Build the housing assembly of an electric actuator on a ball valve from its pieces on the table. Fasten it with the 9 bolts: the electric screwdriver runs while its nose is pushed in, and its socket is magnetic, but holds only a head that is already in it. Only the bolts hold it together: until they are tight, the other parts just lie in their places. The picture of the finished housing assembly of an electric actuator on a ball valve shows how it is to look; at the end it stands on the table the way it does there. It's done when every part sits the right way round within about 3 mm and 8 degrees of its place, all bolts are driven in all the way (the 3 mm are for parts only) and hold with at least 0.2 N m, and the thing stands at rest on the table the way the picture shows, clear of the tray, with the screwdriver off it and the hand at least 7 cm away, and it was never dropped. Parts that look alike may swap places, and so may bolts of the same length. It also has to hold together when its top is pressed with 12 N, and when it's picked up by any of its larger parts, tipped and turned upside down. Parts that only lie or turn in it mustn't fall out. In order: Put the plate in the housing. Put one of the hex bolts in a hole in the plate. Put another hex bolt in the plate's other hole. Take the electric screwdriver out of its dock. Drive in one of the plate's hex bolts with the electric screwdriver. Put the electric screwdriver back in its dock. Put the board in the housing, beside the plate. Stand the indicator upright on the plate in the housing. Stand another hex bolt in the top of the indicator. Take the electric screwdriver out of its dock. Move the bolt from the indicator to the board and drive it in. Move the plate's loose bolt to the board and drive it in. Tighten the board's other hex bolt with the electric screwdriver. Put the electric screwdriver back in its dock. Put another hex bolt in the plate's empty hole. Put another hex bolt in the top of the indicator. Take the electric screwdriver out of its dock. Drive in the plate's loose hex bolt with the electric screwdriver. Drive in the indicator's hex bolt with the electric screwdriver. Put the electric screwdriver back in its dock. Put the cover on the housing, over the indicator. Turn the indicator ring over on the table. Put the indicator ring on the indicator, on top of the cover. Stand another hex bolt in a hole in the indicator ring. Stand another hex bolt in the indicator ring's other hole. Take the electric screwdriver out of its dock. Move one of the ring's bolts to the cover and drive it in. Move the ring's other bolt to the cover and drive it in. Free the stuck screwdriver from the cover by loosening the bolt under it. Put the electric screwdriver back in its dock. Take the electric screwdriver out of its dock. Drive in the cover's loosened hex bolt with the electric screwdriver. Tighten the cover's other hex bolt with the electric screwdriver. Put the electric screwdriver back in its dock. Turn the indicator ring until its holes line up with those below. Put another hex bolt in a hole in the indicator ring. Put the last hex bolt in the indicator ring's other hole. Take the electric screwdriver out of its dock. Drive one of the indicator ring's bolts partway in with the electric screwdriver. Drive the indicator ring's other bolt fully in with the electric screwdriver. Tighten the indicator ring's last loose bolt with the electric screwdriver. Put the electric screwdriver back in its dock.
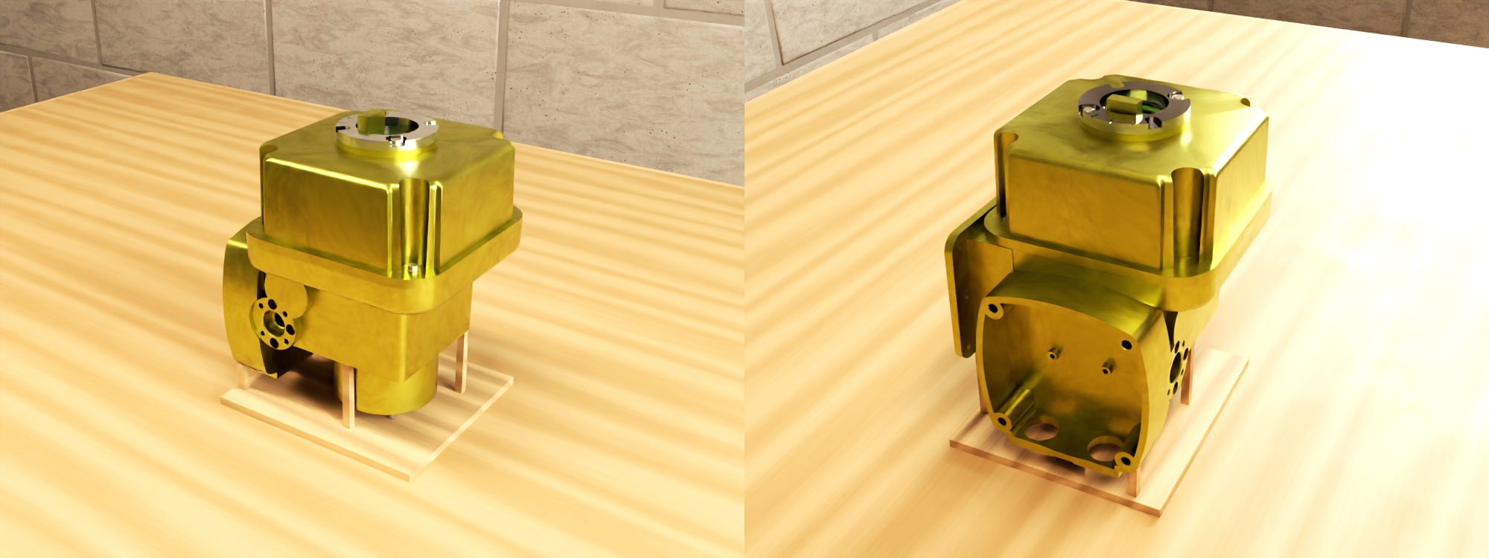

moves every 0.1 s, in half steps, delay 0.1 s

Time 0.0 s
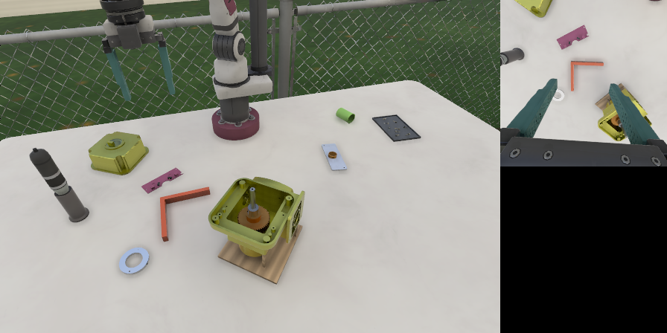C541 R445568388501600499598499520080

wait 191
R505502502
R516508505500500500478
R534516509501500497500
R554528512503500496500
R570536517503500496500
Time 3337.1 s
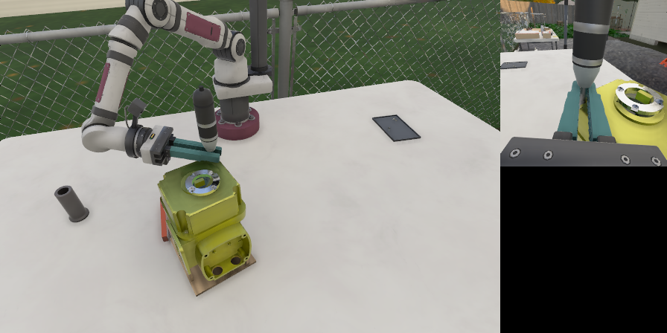C541 R482589363598515487486505401010

hold
hold
hold
hold
hold
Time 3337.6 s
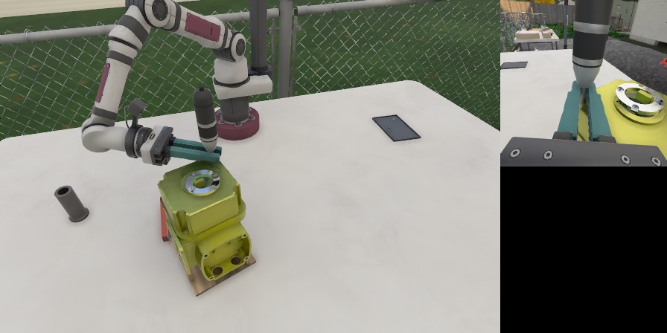C541 R482589363598515487486505401010

hold
R501500497
R501500497502500499500
hold
hold
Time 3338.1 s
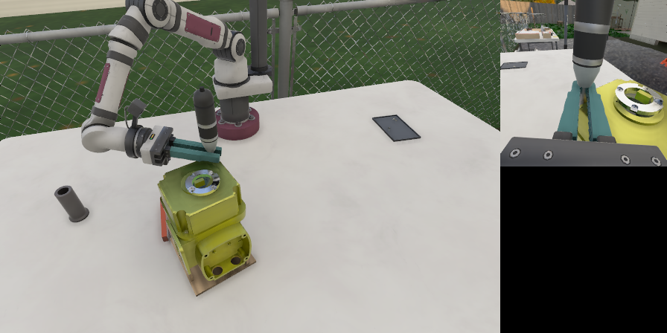C541 R482589363598515487486506401010

hold
hold
hold
hold
hold
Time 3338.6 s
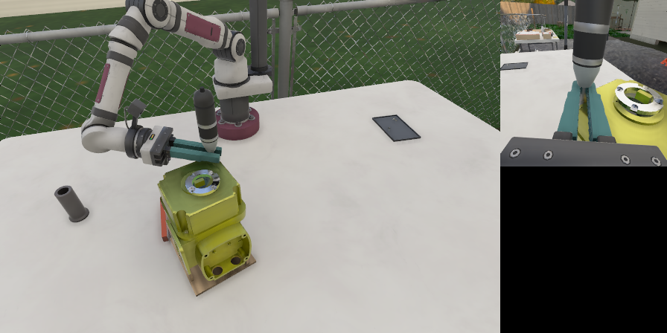C541 R482589363598515487486506401010

hold
hold
hold
R500500500500500500495
R500502500500500500495
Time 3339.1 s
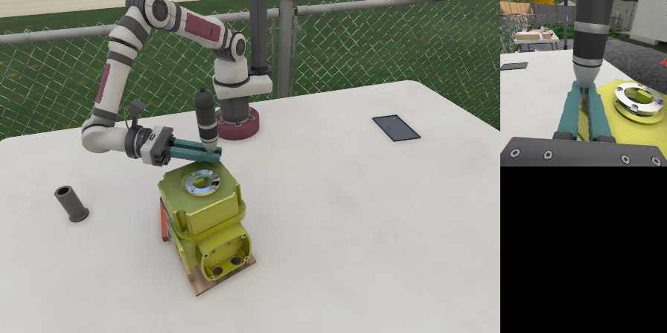C541 R482589363598515487486506401010

R499502498500504500495
R498502496500518500500
R497502495498530501500
R496502493498536501500
R494502494501534502500
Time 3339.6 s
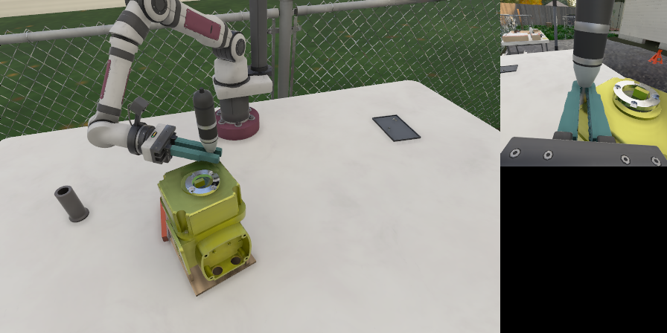C541 R482589362595514472471506405010

R494502494501534502500
R494500494499534503500
R494500494499536503500
R494500494498536501500
R494502494498534501500
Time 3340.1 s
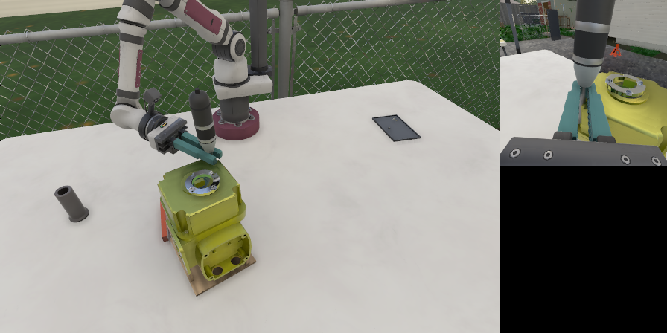C541 R481589360580515442441506419010

R494502494500534500500
R493502495501534502500
R493502495501534502500
R493502495499536503500
R491500496498536501500
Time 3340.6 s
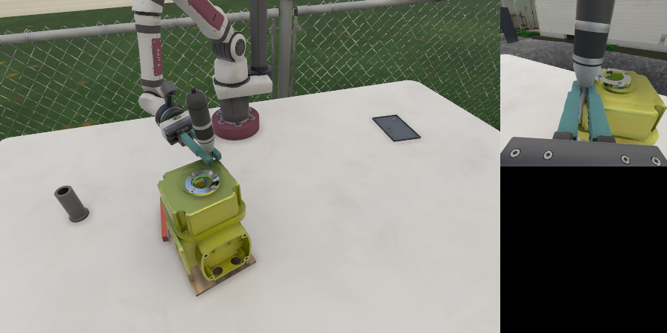C541 R479590359558515420419507442010

R491500496500536500500
R492500498501530502500
R493502499
hold
hold
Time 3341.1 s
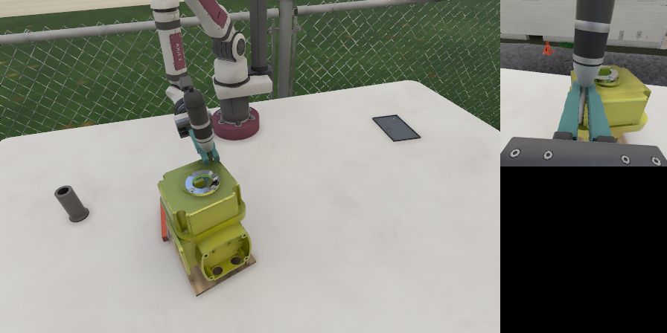C541 R478590359538515409408507462010

hold
R496500497499502503500
hold
hold
hold
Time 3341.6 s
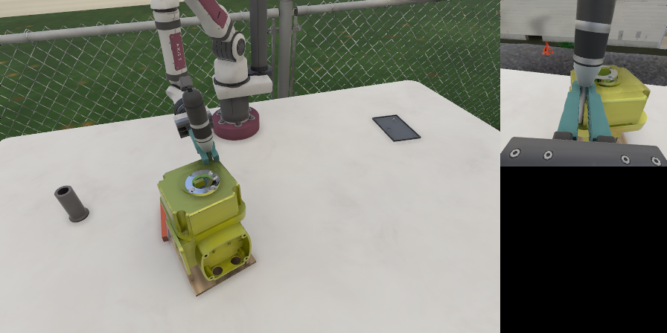C541 R478590359538515409407507463010

hold
hold
hold
hold
hold
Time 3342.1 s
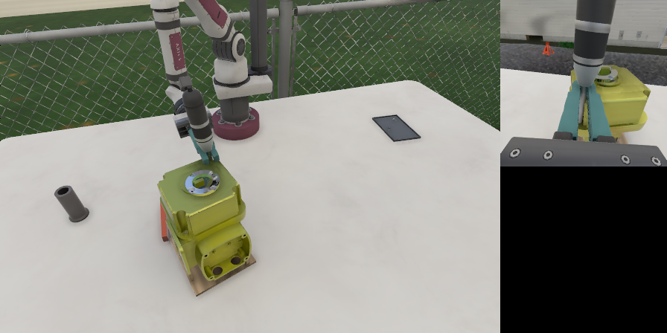C541 R478590359538515409407507463010

hold
hold
R496500497499500503506
R497500499499500503500
R499500498498502505500
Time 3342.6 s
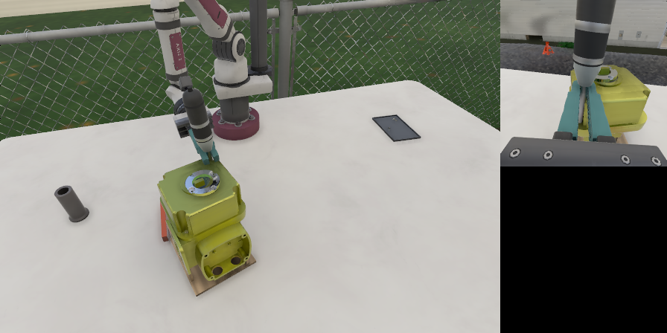C541 R478590359538515409407507463010

R501500497498500505500
R501500497497500506506
R501500497
R501500497496500505500
R502500499497500506500
